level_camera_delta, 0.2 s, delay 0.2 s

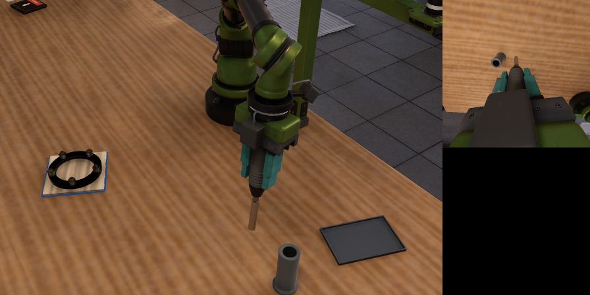R 63 567 625, -7 99 -8, -74 0 67, 34. Camera 802, 0 63 78, 100 0 0

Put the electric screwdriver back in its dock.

R560498466498482501466
